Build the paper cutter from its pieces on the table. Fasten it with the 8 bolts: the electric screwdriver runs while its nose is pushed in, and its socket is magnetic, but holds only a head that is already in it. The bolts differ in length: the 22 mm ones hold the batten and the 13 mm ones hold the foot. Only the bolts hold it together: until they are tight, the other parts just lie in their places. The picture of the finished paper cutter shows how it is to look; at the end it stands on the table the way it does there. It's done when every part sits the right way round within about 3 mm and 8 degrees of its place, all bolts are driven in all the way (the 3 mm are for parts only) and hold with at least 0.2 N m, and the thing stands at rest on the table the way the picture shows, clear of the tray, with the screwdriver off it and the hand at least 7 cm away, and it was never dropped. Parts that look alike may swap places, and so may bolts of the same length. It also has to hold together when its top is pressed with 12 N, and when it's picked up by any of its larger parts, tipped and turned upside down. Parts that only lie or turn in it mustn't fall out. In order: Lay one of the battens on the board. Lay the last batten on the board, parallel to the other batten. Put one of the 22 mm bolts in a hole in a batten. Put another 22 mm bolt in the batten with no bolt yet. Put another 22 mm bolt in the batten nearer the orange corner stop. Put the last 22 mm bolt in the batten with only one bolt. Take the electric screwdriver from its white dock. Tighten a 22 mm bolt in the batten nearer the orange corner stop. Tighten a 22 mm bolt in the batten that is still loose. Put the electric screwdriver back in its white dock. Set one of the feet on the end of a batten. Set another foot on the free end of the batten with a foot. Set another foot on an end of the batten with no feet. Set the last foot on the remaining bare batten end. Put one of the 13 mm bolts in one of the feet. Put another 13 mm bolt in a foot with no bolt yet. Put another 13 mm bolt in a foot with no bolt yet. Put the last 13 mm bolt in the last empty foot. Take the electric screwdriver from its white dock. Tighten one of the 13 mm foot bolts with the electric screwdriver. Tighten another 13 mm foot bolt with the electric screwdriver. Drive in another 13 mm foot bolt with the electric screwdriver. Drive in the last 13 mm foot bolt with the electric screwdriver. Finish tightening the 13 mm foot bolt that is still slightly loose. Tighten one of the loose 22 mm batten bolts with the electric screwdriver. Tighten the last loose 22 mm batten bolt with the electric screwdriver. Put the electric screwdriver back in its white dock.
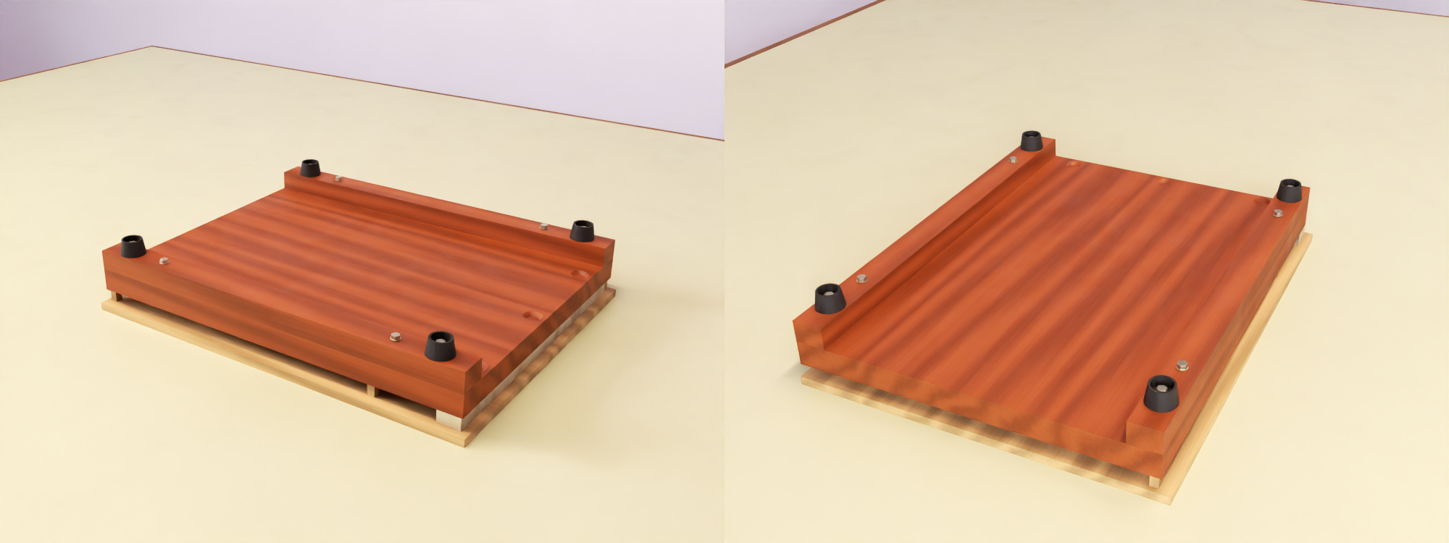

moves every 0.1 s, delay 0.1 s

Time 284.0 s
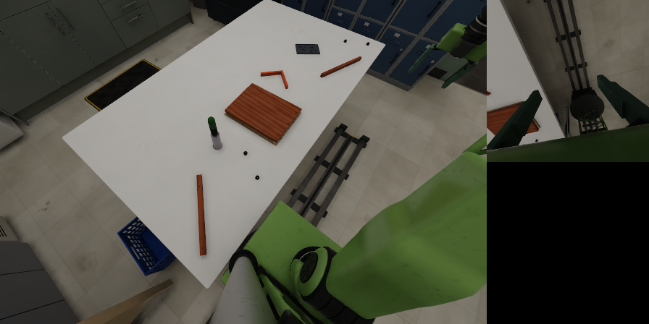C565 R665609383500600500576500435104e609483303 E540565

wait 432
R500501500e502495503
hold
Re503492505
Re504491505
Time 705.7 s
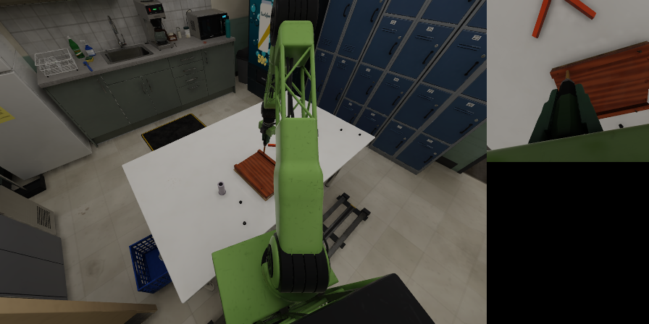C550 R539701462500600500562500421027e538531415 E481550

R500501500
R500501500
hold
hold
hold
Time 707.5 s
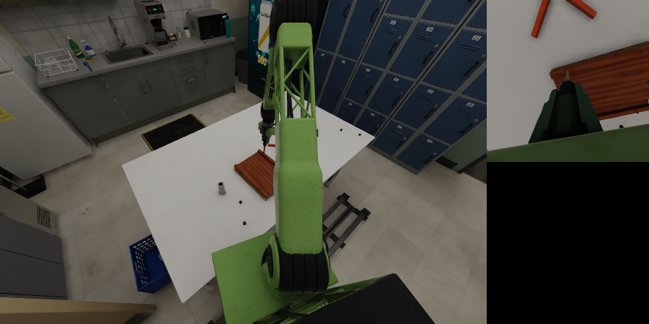C550 R538702462500600499562499422027e538533417 E481550

R500504500
R500504500
hold
hold
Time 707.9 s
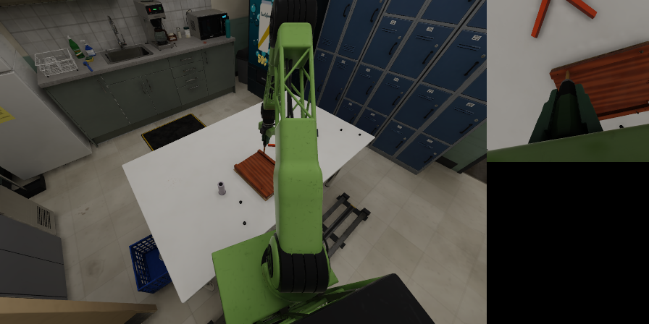C550 R538702462500600500562500421027e538533417 E481550

hold
hold
hold
R500504500
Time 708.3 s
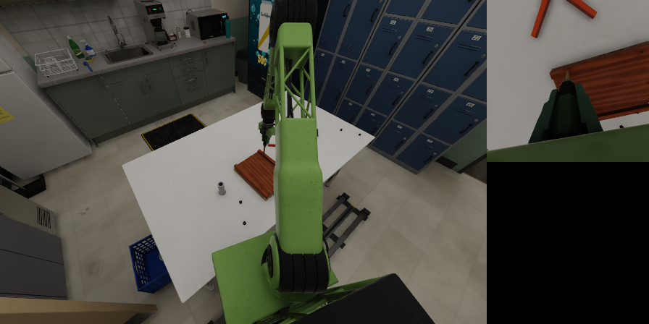C550 R538702462500600500562500421027e538533417 E481550

R500505500
hold
hold
hold
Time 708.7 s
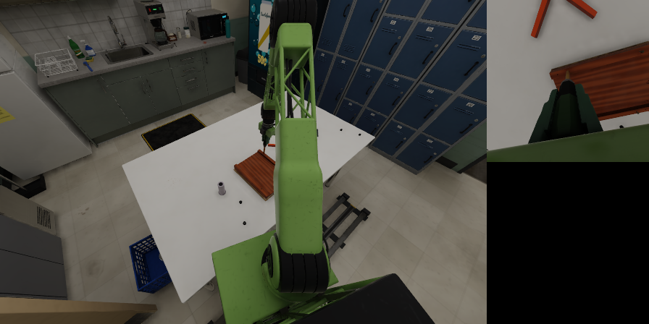C550 R538703462500600500562500421027e538533417 E481550

hold
hold
R500504499
R500504499
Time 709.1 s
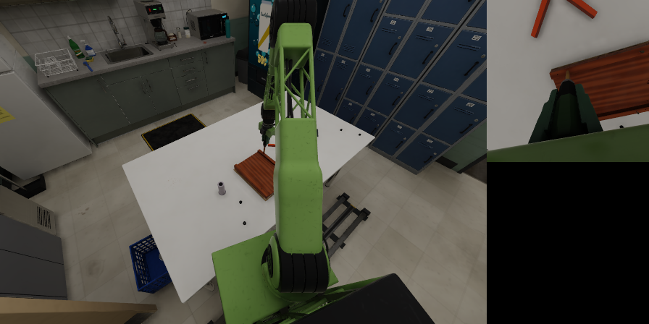C550 R538703462500600500562500421027e538533417 E481550

hold
hold
R500505499
R499505499
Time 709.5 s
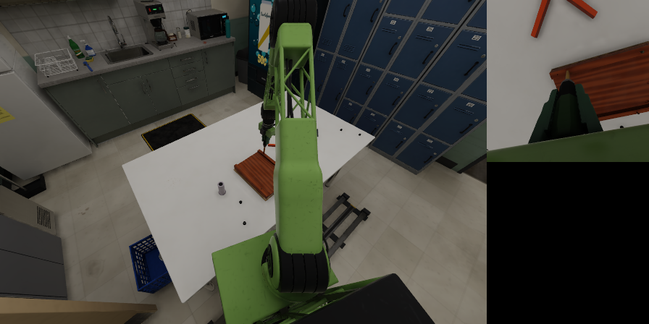C550 R538703462500600500562500421027e538533417 E481550

hold
hold
hold
hold
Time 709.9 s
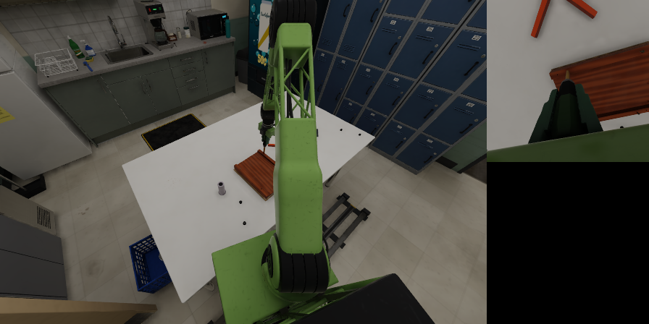C550 R538703462500600500562500422027e538533417 E481550

hold
R500504500
hold
hold
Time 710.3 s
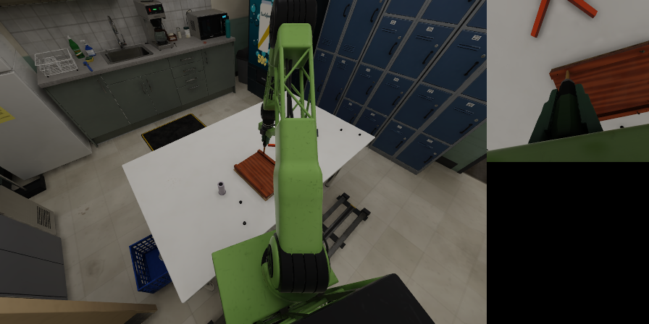C550 R538703462500600500562500421027e538533417 E481550

hold
hold
R499504500
hold
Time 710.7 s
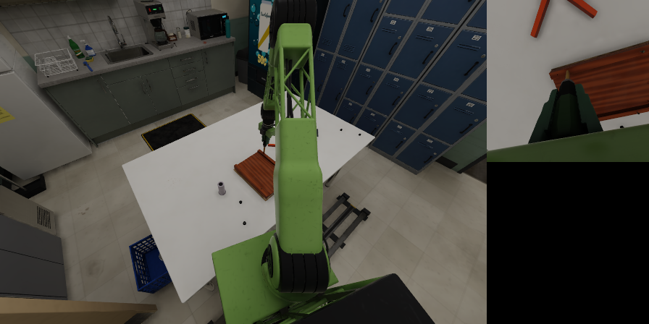C550 R538703462500600500562500421027e538533417 E481550

hold
R500504500
hold
R500504500
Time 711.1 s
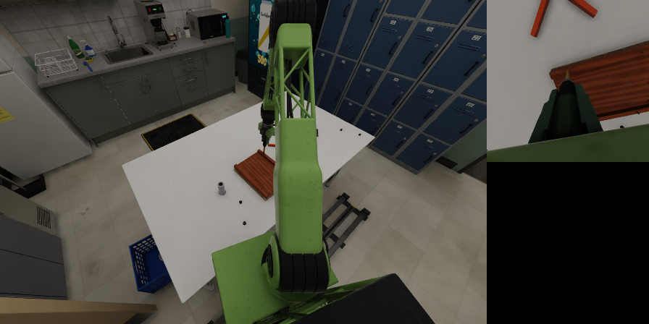C550 R538703462499600500562500421027e538534417 E481550

hold
R500505500
hold
hold
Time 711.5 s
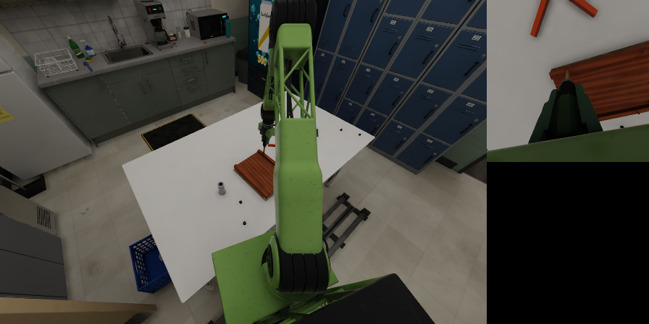C550 R538703462499600500562500421027e538534417 E481550

R500505500
hold
hold
hold
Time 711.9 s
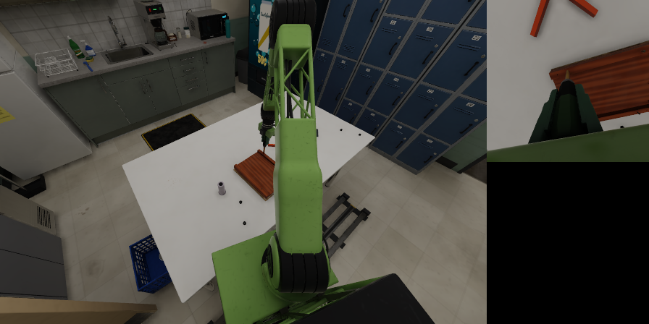C550 R538704462499600500562500421027e538534417 E481550

R501505500
hold
hold
hold
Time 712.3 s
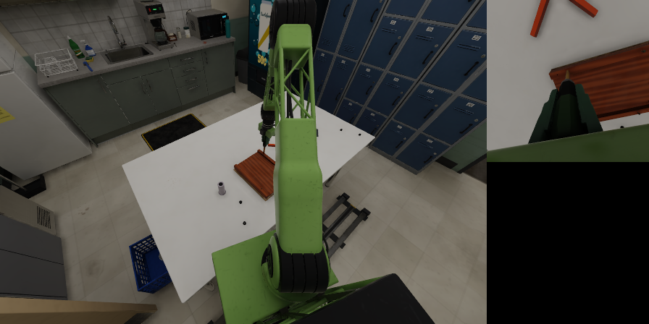C550 R538704462500600500563500422027e538534417 E481550

hold
hold
hold
hold
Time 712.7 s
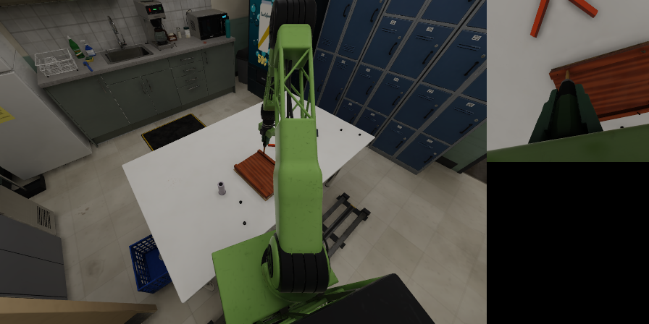C550 R538704462500600500562500421027e538534417 E481550

hold
hold
hold
hold
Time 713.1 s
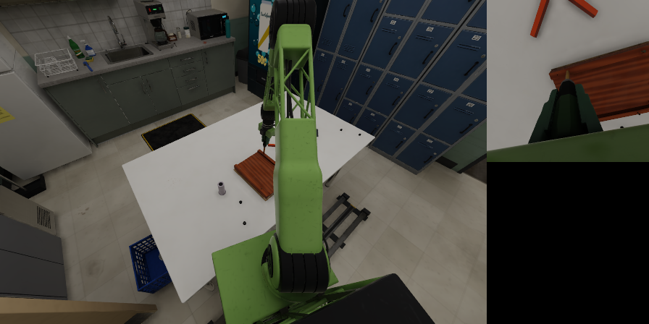C550 R538704462500600500562500421027e538534417 E481550

hold
hold
hold
hold
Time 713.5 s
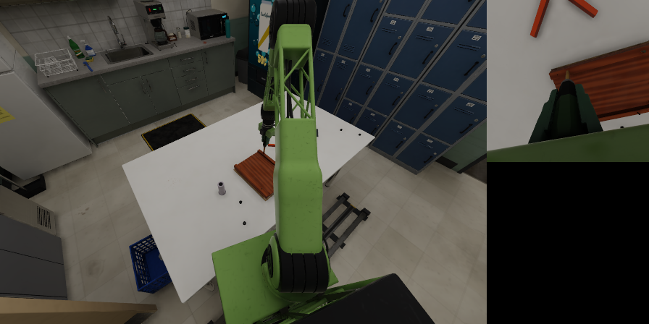C550 R538704462500600500562500421027e538534417 E481550

hold
R500503500
R500500500
R500496500
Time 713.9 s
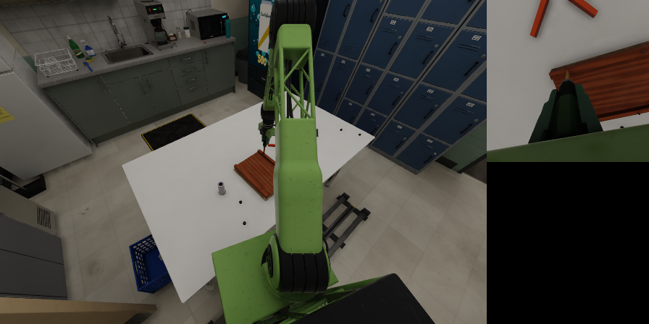C550 R538703462500600499562500421027e538534417 E481550

R500494500
R500490500
R499483501
R499480501
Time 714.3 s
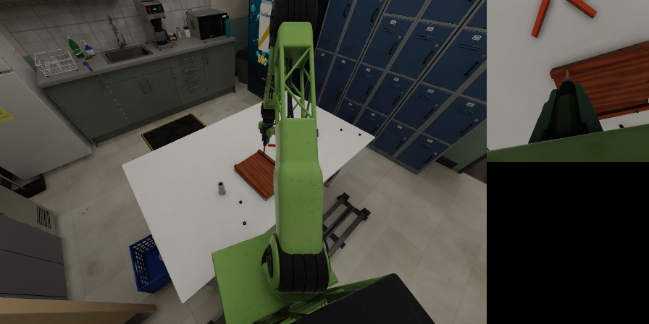C550 R538700462500600500562500421027e538530414 E481550

R499482500
R500487499
hold
hold
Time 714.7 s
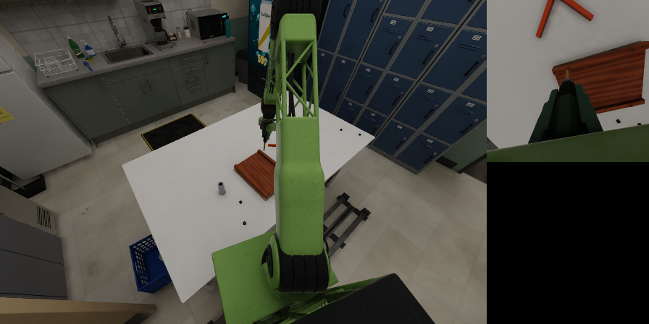C550 R538693462500600500562500421027e537526411 E481550

R500500500
hold
hold
hold
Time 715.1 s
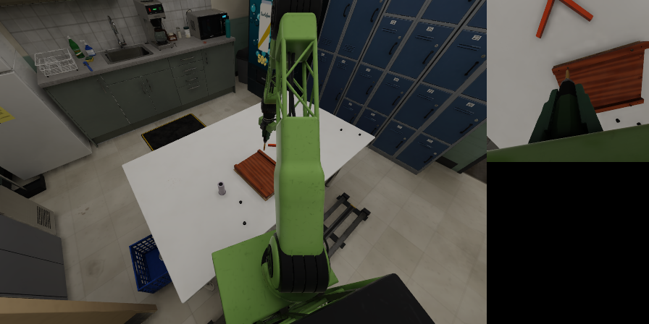C550 R538693462500600500562500421027e537526411 E481550

hold
hold
hold
hold
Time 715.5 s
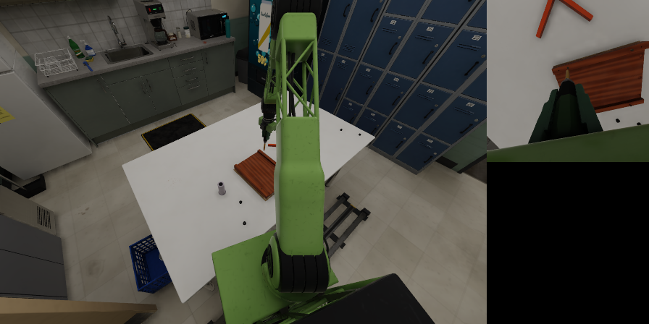C550 R538693462500600500562500421027e538526411 E481550

hold
hold
hold
hold
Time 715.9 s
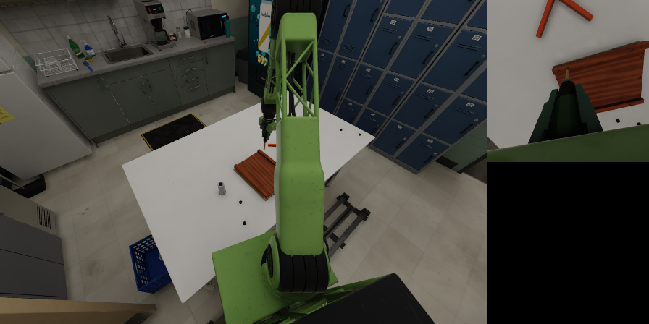C550 R538693462500600500562500421027e537526411 E481550

hold
hold
hold
hold
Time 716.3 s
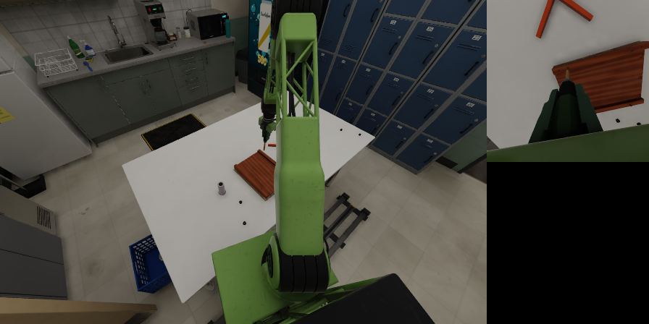C550 R538693462500600500562500421027e538526411 E481550

hold
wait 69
B500498502
B502494505
B504490509
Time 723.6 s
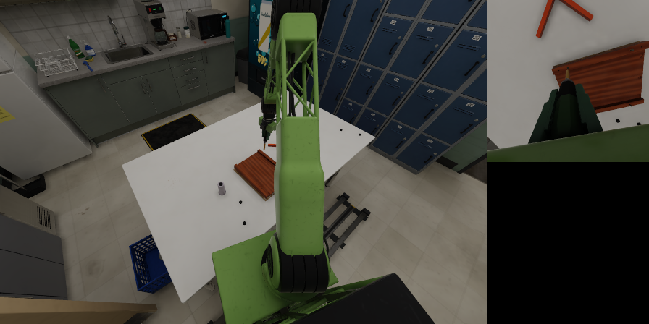C550 R538693462500600500562500421027e537526412 E481550

R500500501 B504487512
B505484515
B506481518
B507477521
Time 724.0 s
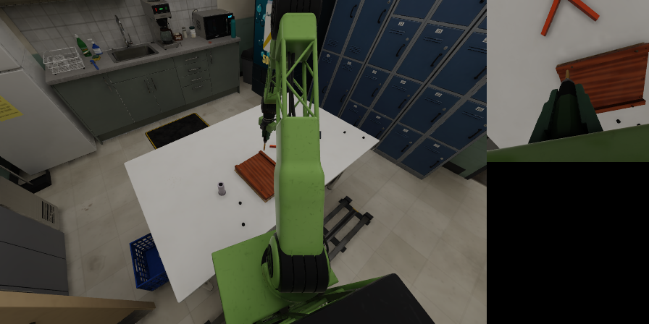C550 R538693462500600500562500421027e537526412 E481550

B508473523
B508469526
B508465530
B509462532
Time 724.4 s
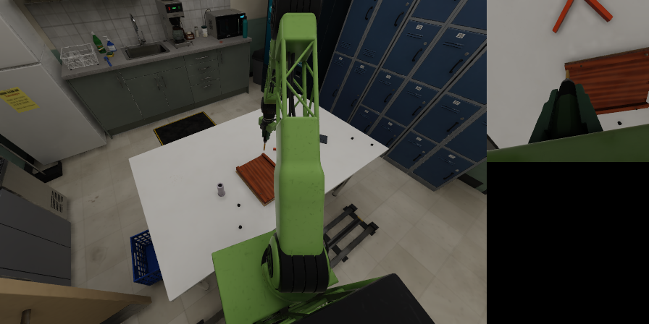C550 R538693462500600500562500421027e537526412 E481550

B509458534
B508454537
B507451539
B506447541
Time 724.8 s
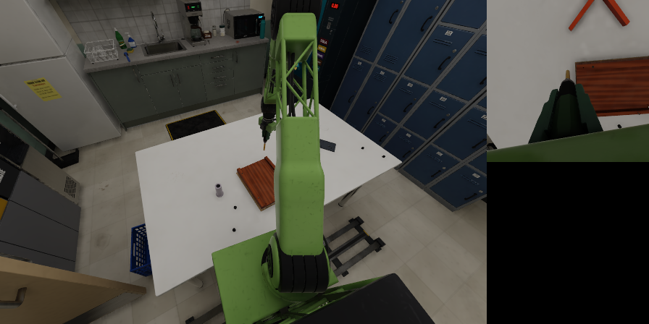C550 R538693462500600500562500421027e538526411 E481550

B505444543
B503440545
B501438546
B499435548
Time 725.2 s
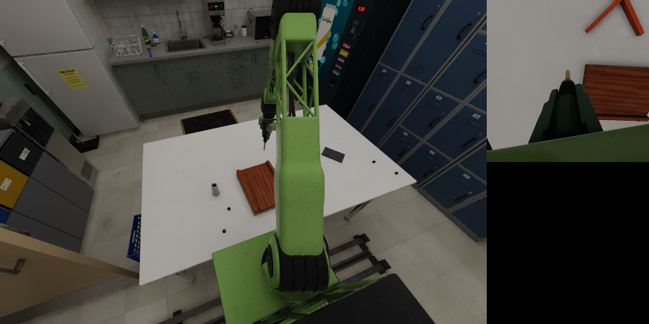C550 R538693462500600500562500421027e537526411 E481550

B496433549
B494431550
B491430550
B488429551
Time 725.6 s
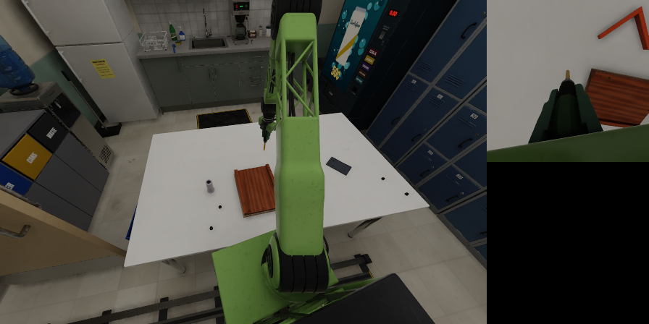C550 R538693462500600500562500421027e538526411 E481550

B485429551
B481429552
B479430552
B477431551
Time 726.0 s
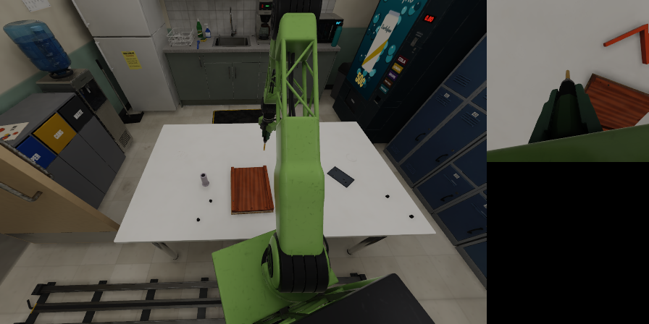C550 R538693462500600500562500421027e537526411 E481550

B474433551
B471435551
B470437550
B469440548
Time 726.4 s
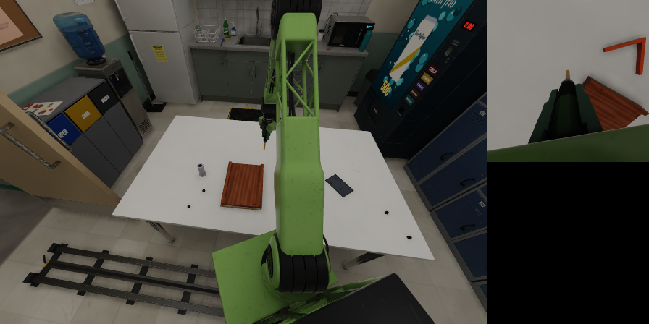C550 R538693462500600500562500421027e537526411 E481550

B467444547
B466448546
B466451545
B466454543
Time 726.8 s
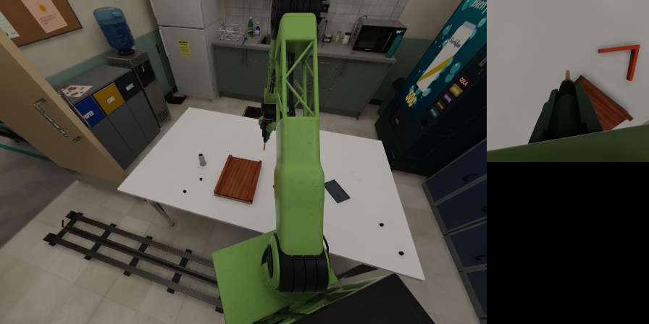C550 R538693462500600500562500421027e537526411 E481550

B466458541
B467462539
B469465537
B470469534
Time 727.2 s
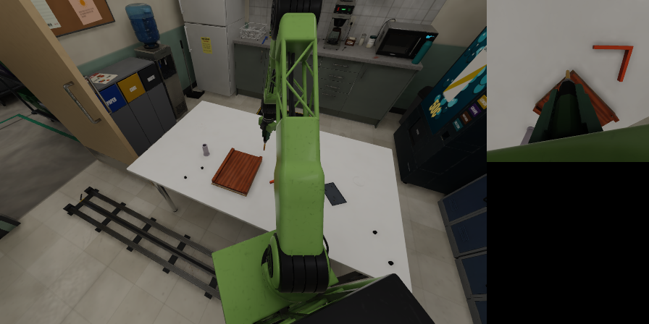C550 R538693462500600500562500421027e537526411 E481550

B471473531
B474475529
B476478527
B478482524
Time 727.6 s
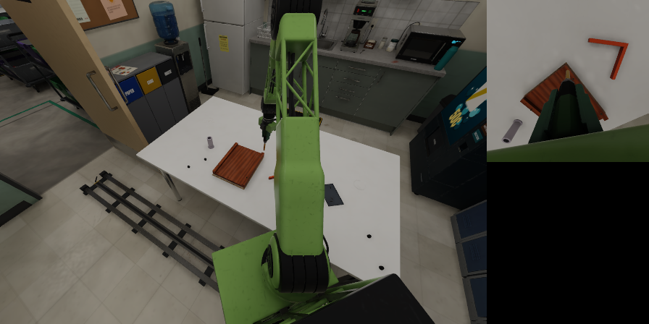C550 R538694462500600500562500421027e537526411 E481550

B481485521
B484487517
B487489514
B489492512
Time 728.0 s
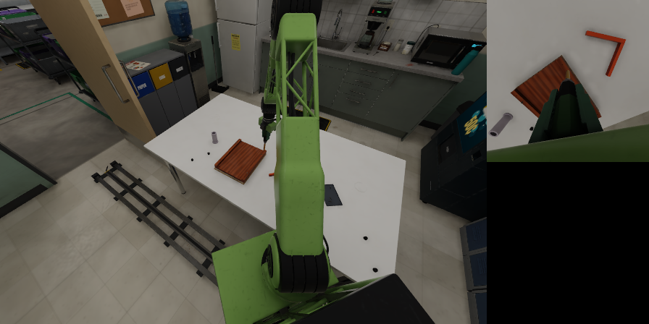C550 R538693462500600500562500421027e537526411 E481550

B492495509
B495497505
hold
hold
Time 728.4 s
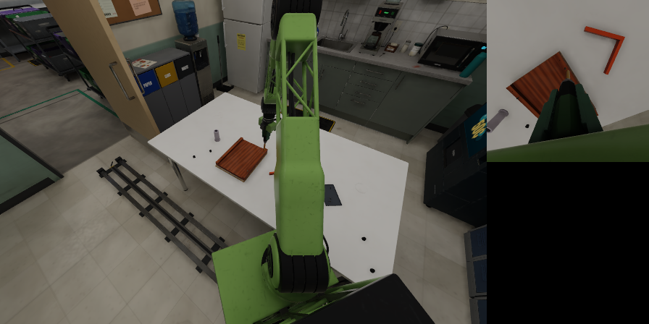C550 R538693462500600500562500421027e537526411 E481550

hold
hold
hold
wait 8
R498498501
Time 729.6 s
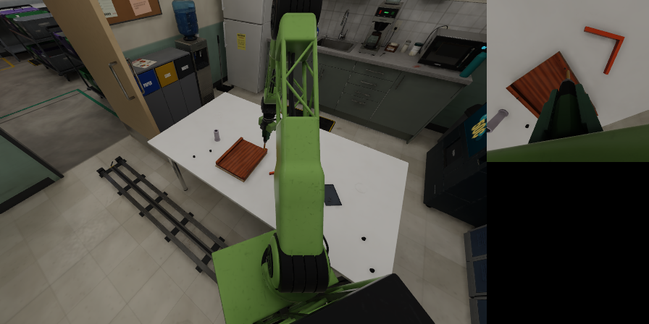C550 R538693462500600500562500421027e538526411 E481550

R492496505
R484492511501499500500
R473488519501498500500
R465486525
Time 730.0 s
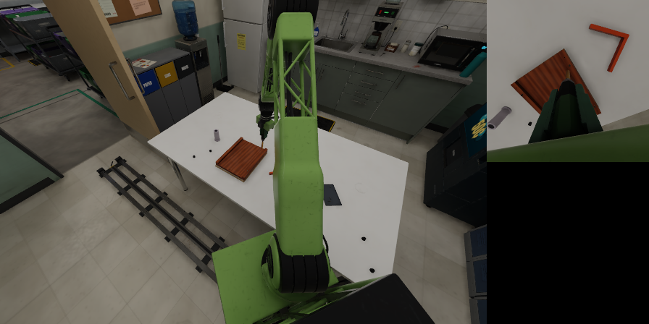C550 R529689469500600500563501422027e532526411 E481550

R460489528501498500500
R459494528
R460498529500499500500
R460502530500499500500
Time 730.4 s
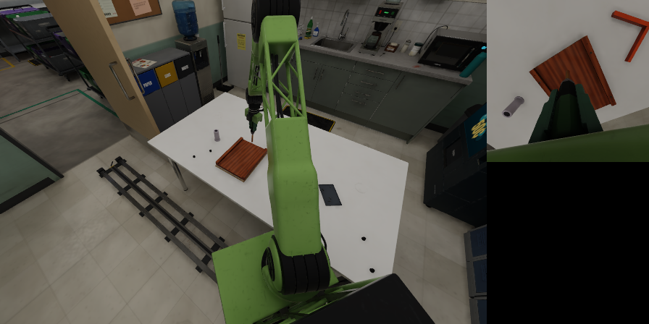C550 R511687482500600500565500424027e521529413 E481550

R458506529500498500500
R460510527
R468514525
R478515520500500500500
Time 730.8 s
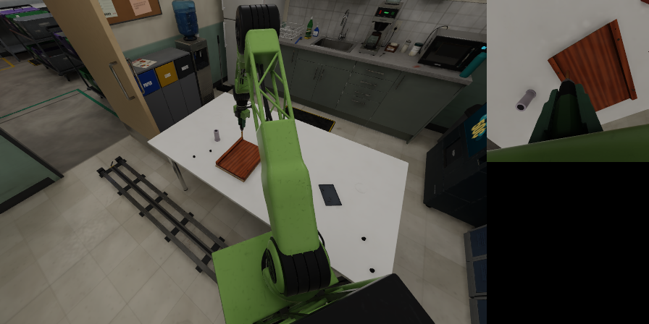C550 R496692492500600500566500425027e510540419 E481550

R490513511
R498509504
R501505500
R500502500
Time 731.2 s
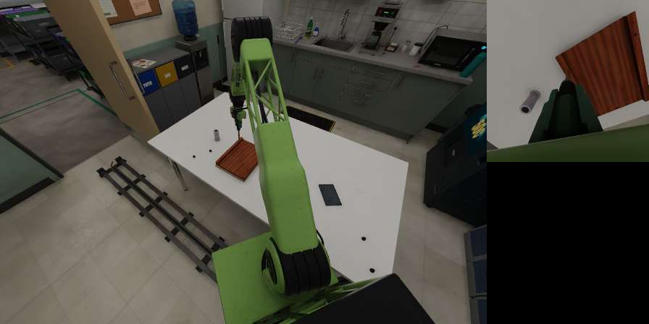C550 R494697495500600500566500425027e508545422 E481550

R500500500
hold
hold
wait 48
R499500499500497500500
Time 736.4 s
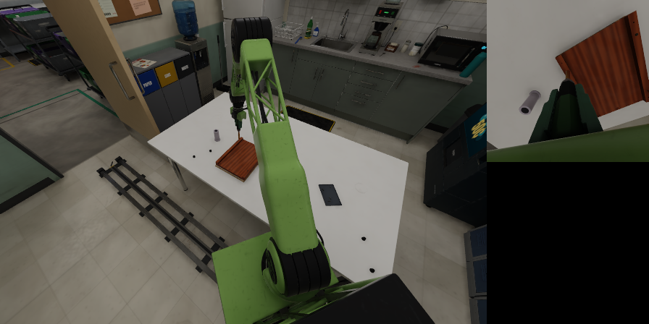C550 R494697495500600500566500425027e508545422 E481550

R498502499500493500500
R497504499500489500500
R497505499500485500500
R497505499500486500500
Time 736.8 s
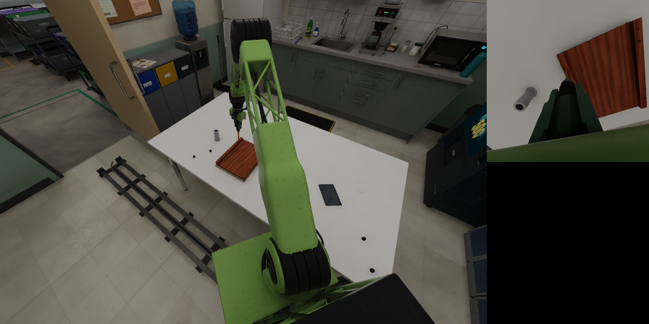C550 R493698495500600500577500437027e507546422 E481550

R497504499500491500500
R498503499500495500500
R499502499
R500502500
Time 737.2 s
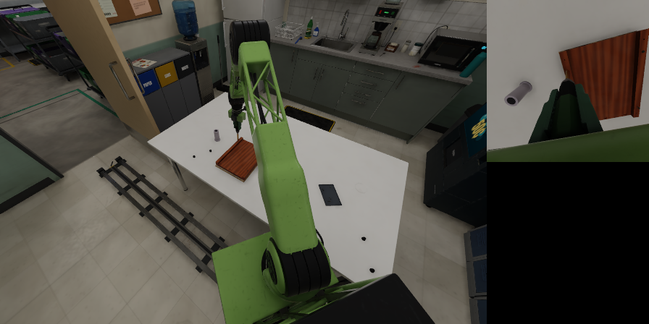C550 R492700495500600500583500444027e506547423 E481550

hold
R500501501
hold
hold
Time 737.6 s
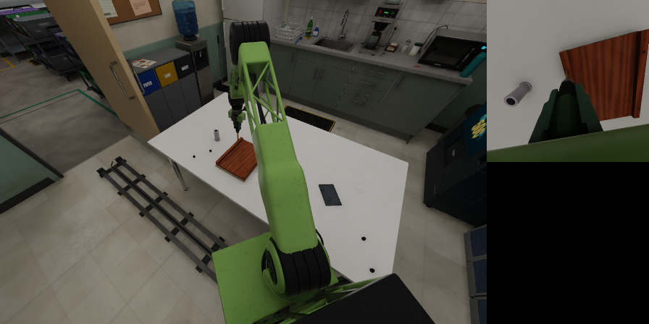C550 R492701495500600500583500444027e506548423 E481550

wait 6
R500502500
R500503500
R500504500
R500505499
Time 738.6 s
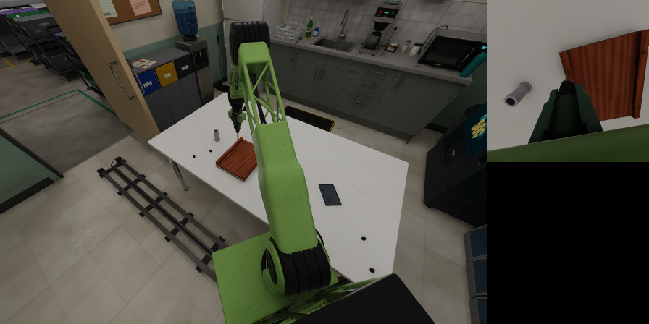C550 R492701495500600500583500444027e506548423 E481550

R500506499
R500506499
R500506500
hold
